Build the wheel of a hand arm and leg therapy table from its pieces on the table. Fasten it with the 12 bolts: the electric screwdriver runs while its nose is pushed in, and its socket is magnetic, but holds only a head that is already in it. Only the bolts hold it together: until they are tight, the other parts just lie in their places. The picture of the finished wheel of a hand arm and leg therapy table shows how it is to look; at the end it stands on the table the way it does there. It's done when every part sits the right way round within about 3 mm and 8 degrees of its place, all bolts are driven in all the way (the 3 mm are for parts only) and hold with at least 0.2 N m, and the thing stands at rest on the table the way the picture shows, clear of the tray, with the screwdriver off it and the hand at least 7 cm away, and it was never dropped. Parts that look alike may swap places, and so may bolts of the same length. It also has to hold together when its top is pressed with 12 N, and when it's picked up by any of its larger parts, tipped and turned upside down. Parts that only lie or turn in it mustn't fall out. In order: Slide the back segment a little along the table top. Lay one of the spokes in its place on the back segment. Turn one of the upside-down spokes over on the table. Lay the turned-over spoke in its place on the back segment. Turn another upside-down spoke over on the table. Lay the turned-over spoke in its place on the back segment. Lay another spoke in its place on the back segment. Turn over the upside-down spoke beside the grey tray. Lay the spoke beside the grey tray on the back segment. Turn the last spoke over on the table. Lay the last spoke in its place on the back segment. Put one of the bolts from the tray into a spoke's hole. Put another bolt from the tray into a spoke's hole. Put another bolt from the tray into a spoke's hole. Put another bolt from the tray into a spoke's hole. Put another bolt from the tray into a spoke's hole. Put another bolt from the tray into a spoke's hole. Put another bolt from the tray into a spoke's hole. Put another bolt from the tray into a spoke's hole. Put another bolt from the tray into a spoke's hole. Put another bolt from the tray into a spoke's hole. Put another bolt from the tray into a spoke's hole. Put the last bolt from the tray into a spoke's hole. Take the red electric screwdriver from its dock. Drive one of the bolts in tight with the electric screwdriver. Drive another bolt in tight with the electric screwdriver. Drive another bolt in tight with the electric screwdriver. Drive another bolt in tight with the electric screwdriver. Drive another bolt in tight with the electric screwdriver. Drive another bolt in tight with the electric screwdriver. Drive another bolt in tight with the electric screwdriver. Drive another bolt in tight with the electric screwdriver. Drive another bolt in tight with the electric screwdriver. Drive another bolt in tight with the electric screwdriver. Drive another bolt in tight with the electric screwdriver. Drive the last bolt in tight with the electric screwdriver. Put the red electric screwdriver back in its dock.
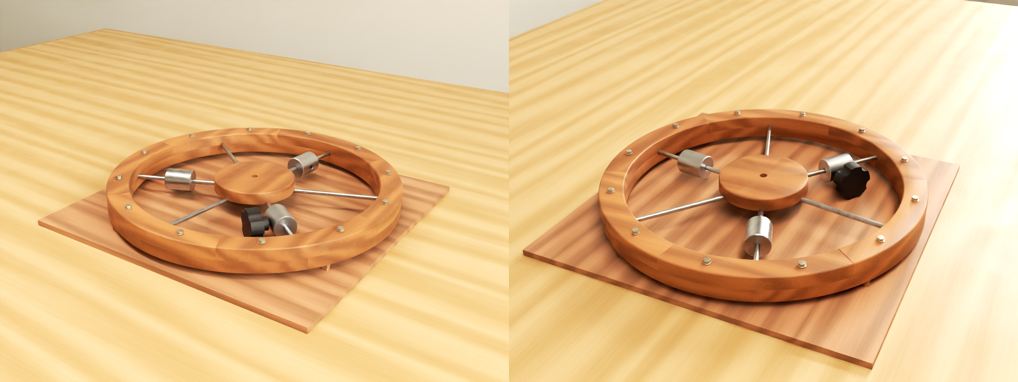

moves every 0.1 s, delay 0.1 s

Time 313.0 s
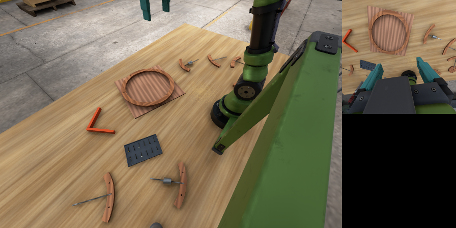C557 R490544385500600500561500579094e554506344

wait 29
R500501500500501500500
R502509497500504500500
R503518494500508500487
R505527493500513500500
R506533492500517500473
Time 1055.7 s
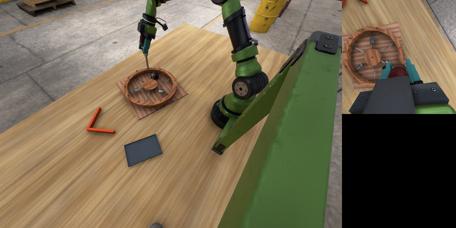C557 R463594413464591480447498585039e545526378

hold
hold
hold
hold
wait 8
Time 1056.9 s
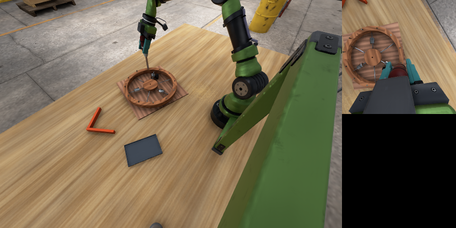C557 R463594413464591480447498585039e545526378

hold
hold
hold
hold
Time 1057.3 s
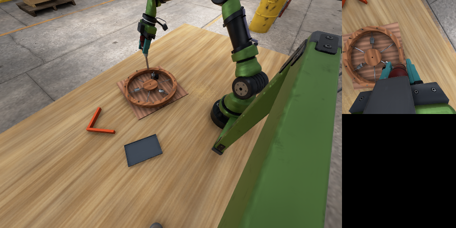C557 R463594413464591480447498585039e545526378

hold
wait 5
R501510500
R500507500
R500502500
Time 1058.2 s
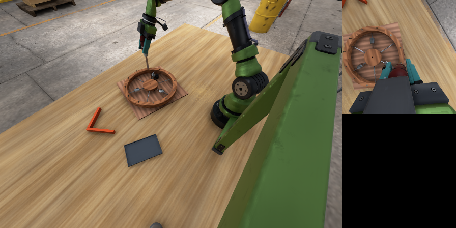C557 R463594413464591479447498585039e545527379

R500496499
R501491499
R500487499
R497482498500501499500
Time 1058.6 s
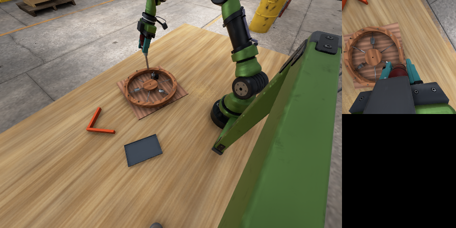C557 R463591413465591479447499585039e545526378

R488486495500504500500
R477490491500508500500
R470492488500511500500
R469494486500512500500
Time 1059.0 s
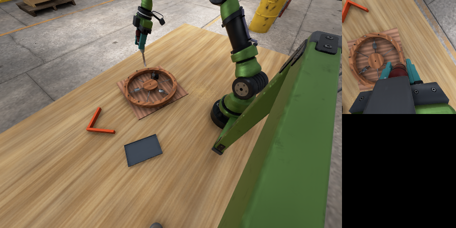C557 R456586410464591482454499589039e540526375

R474496488500509501500
R482499492500506501500
R491500497
R497500498500501500500
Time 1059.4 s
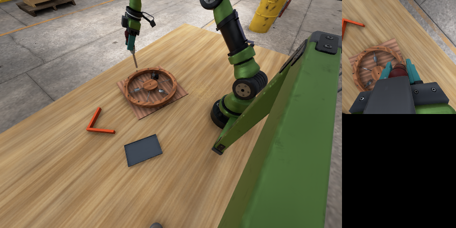C557 R446586405461591486465499594039e535528372

R500500500
hold
R500499500
hold
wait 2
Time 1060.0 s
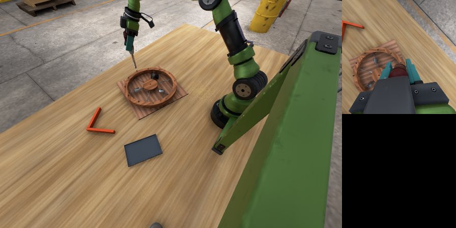C557 R446586405461591487465499594039e535528372

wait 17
R501502500
R501507501
R501511501
R501512501501500500500
R501510500
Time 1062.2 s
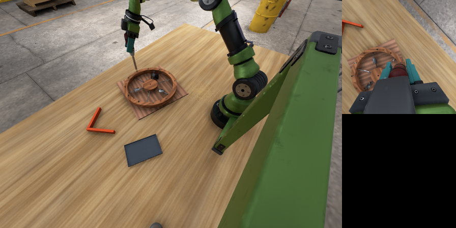C557 R447590405461591487465499594039e535528373

R500508500
R500507500
R501508501
R501510501
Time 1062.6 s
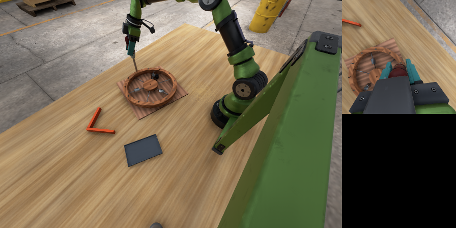C557 R446592405461591487465498594039e535528373

R501510501
R501510500
hold
R500511501
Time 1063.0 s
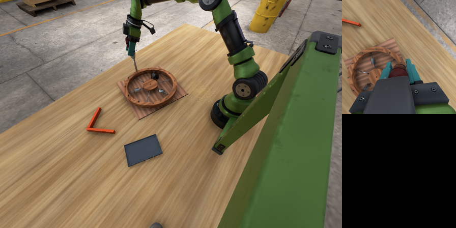C557 R447593405461591487465498594039e535528373

hold
hold
R501511500
hold
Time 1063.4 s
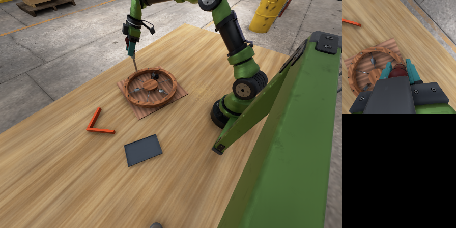C557 R446593405461591487465499594039e535528373

hold
hold
R500511500
R500512500
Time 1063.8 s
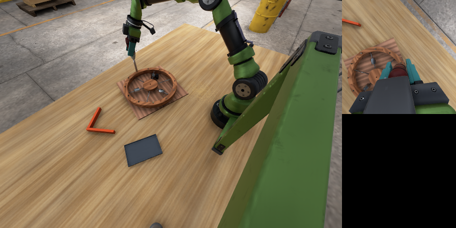C557 R447593405461591487465498594039e535528373

hold
hold
hold
hold
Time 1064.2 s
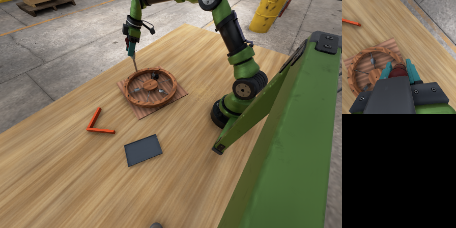C557 R446593405461591487465498594039e535528373

hold
hold
hold
hold
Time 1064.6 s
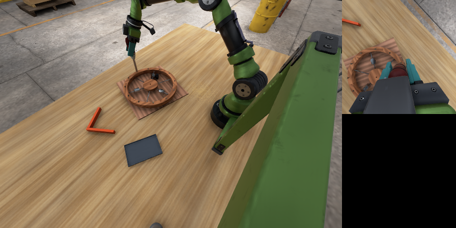C557 R446593405461591487465498594039e535528373

hold
hold
hold
hold
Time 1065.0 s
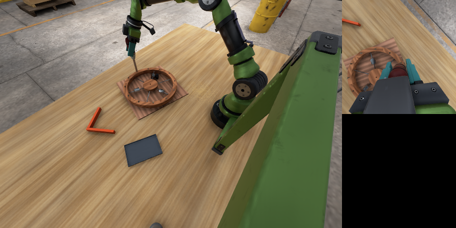C557 R446593405461591487465498594039e535528373

hold
hold
R501511500
hold
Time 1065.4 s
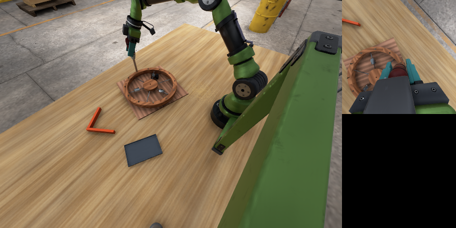C557 R446593405461591487465498594039e535528373

hold
R500511500
hold
hold
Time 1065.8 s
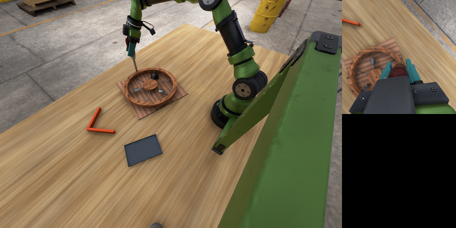C557 R446593405461591487465498594039e535528373

R501511500
hold
hold
R500511500
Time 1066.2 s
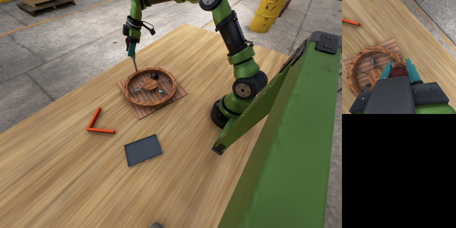C557 R446593405461591487465498594039e535528373

hold
hold
R501511500
hold
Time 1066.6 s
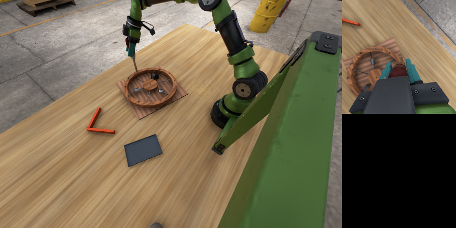C557 R446594405461591487465498594039e535528373

hold
hold
R500511500
hold
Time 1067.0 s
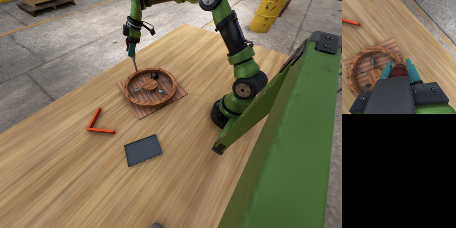C557 R446594405461591487465498594039e535529373

hold
R501511500
hold
hold
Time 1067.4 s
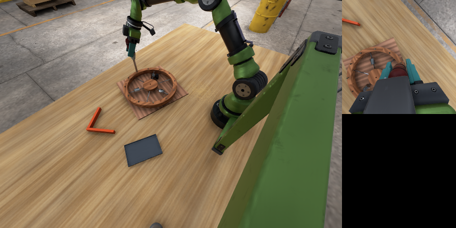C557 R446594405461591487465498594039e535528373

hold
hold
R500511500
hold
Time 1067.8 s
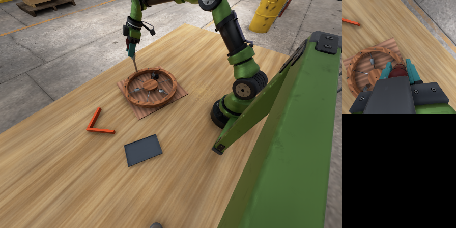C557 R446594405461591487465498594039e535529373

hold
R501511500
hold
hold
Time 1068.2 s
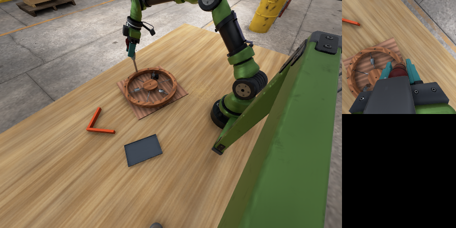C557 R446594405461591487465498594039e535529373

hold
hold
R500511500
hold
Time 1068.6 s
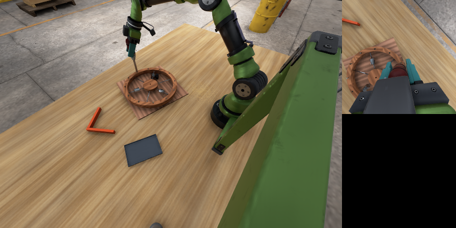C557 R446594405461591487465498594039e535529373

R501511500
hold
hold
hold
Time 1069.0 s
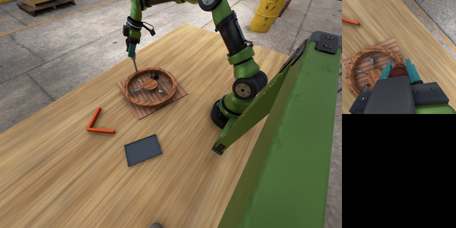C557 R446594405461591487465498594039e535529374

hold
hold
hold
R501512500
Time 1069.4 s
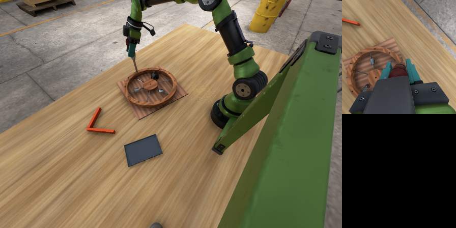C557 R446594405461591487465498594039e535529373

hold
hold
R500511500
hold
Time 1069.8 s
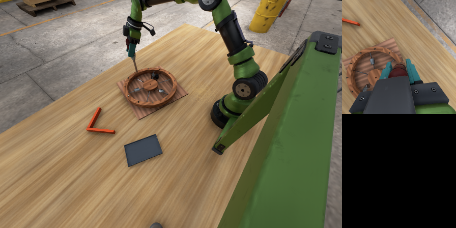C557 R446594405461591487465498594039e535529373

hold
R501511500
hold
hold
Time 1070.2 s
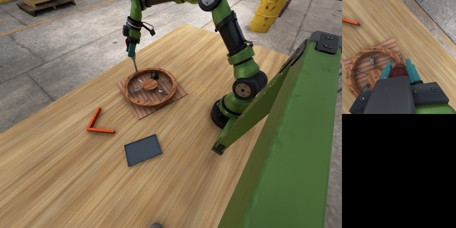C557 R446594405461591487465498594039e535529373

Re495502498
hold
hold
hold
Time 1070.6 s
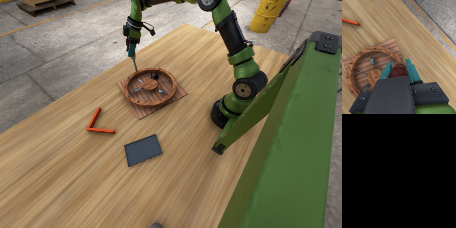C557 R446594405461591487465498594039e535529373

hold
hold
hold
hold
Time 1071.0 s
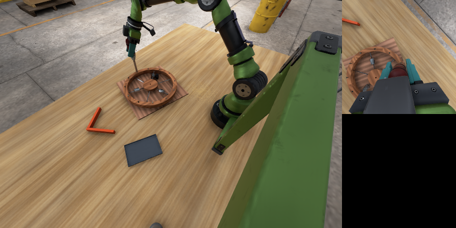C557 R446594405461591487465498594039e535529373

hold
hold
hold
hold
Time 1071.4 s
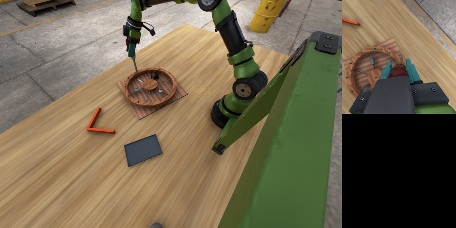C557 R446594405461591487465498594039e535529373

hold
hold
hold
hold
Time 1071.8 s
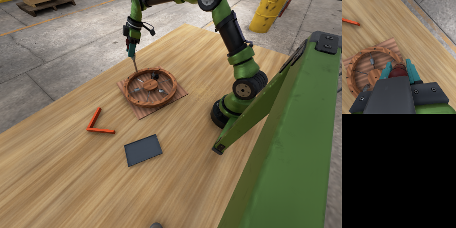C557 R446594405461591487465498594039e535529373

hold
hold
hold
hold
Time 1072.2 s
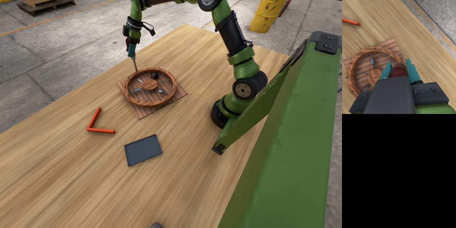C557 R446594405461591487465498594039e535529373

hold
hold
hold
hold
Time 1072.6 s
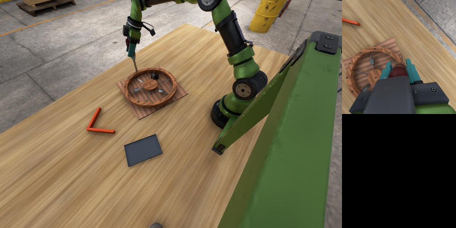C557 R446594405461591487465498594039e535529373

hold
hold
hold
hold
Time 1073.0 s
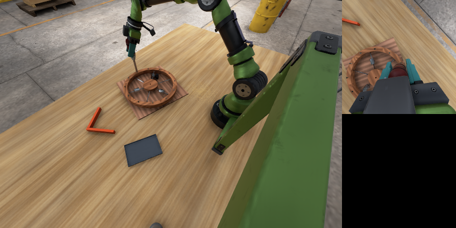C557 R446594405461591487465498594039e535529373

hold
hold
R501510500
R500504500
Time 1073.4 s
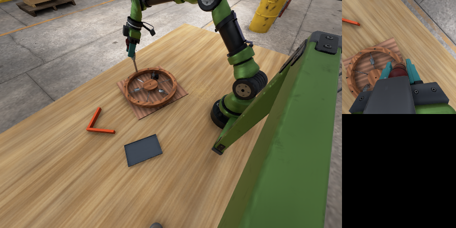C557 R446594405461591487465498594039e535528373

R500499500
R500493500
R501490500
R500484499
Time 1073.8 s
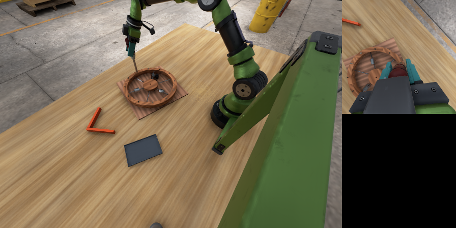C557 R446593405461591487465498594039e535528372

R496484494
R489488483
R483491475
R480493471
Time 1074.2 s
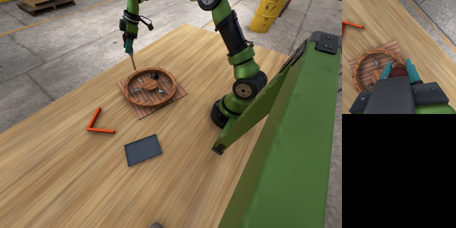C557 R443587400461591487465498594039e533527369

R481495474
R486498481
R492500489
R496500495
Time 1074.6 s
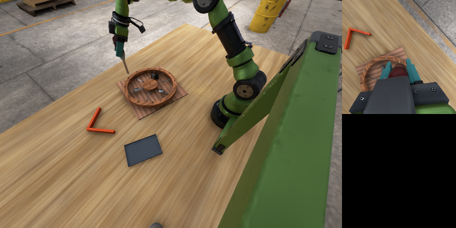C557 R436586390461591487465498594039e529528365

hold
hold
hold
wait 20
R501503501
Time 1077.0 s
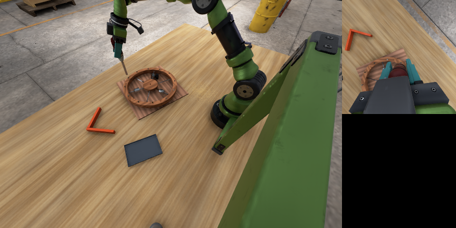C557 R436586390461591487465498594039e529528365

R503508501499500500500
R503512501
R501512500
R500510500
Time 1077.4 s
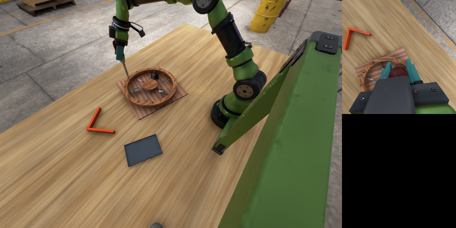C557 R436591390461591487465499594039e529528366

R500507500
R501509500
R500509500
R500509500
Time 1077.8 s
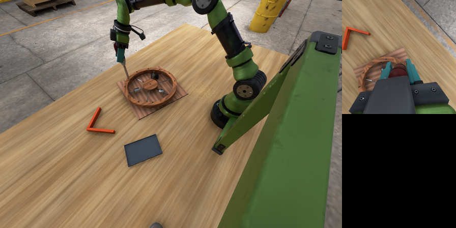C557 R436593390461591487465499594039e529528367

R500508500
R501509500
hold
R500510500
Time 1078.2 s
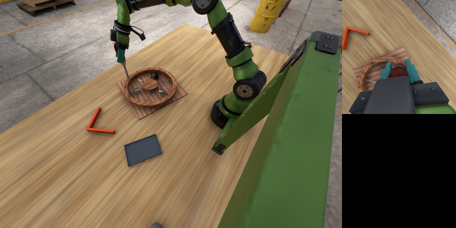C557 R436593390461591487465499594039e529528367

hold
hold
hold
R500510500
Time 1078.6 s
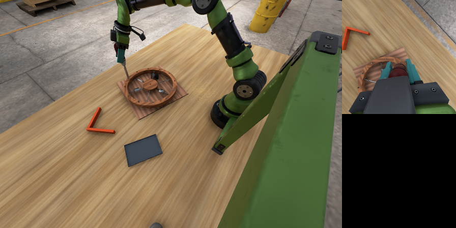C557 R436593390461591487465499594039e529528367

hold
hold
R500510499
R499510499
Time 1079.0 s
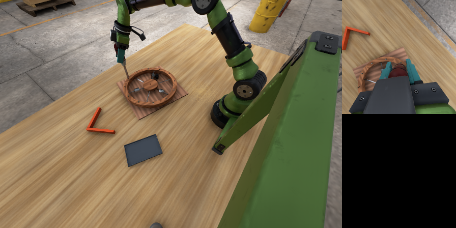C557 R436593390461591487465499594039e529528367

hold
R500510500
R500510500
hold
